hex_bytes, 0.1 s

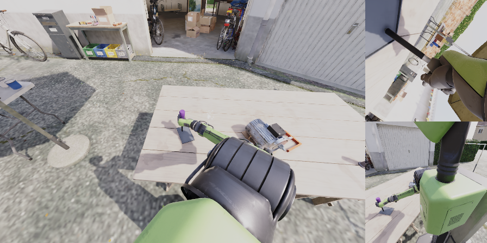R -8 645 605, -19 8 98, -97 13 -20, 0, tips 26 64 118, 17 53 121, 6 38 71, -9 34 64. Base. Head -48 50. Camera 772, 0 77 64, 100 0 0

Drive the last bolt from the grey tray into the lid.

7FB8397F9800800800FFF800800800800800800800800800800800800800800800800800
